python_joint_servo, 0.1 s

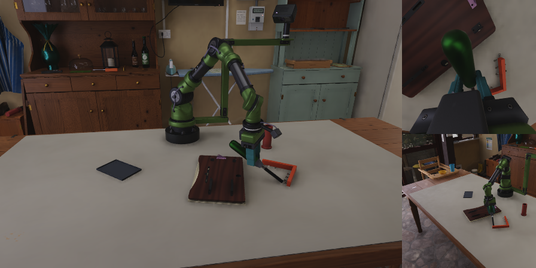R joints -42 41 -27 87 9 73 117, 416 223 69, -11 12 -99, -74 65 16, 32. Camera 1257 -93 507, -92 14 -36, 15 99 0
arm.servo_j([-0.738, 0.715, -0.464, 1.526, 0.163, 1.275, 2.035])
arm.gripper.move(0.032)

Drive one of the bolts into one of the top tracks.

arm.servo_j([-0.747, 0.713, -0.468, 1.526, 0.152, 1.271, 2.039])
arm.gripper.move(0.022)
